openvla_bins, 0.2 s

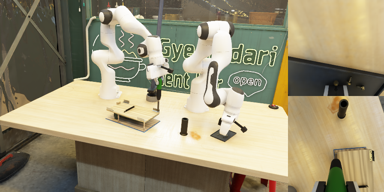R 98 -88 1540, 15 97 20, -62 25 -74, 30. L 487 224 1475, -12 91 40, -52 28 -80, 2. Camera 717, 3 -94 -34

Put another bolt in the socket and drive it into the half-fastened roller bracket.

128 129 129 128 128 128 0 128 128 128 128 128 128 1
